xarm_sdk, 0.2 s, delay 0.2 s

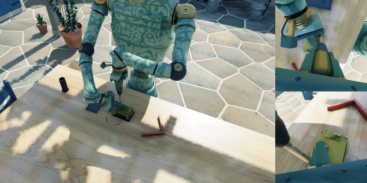R 391 44 59, -41 73 -54, 87 49 0, 0. L 369 12 200, 0 -1 -100, -100 0 0, 31. Base. Camera 1056 404 983, -64 -26 -72, -41 91 3
right.set_servo_cartesian([390.6, 43.9, 58.9, 179.6, -57.2, 119.8])
right.set_gripper_position(0)
left.set_servo_cartesian([369.3, 12.1, 199.9, -179.9, -0.6, -90.0])
left.set_gripper_position(238)
base.move(0.0, 0.0, 0.0)

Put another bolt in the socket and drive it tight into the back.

right.set_servo_cartesian([389.8, 43.3, 57.5, 179.7, -56.9, 119.8])
left.set_servo_cartesian([369.9, 11.8, 223.4, -180.2, -1.0, -90.0])
left.set_gripper_position(0)
base.move(0.0, 0.2, 0.0)
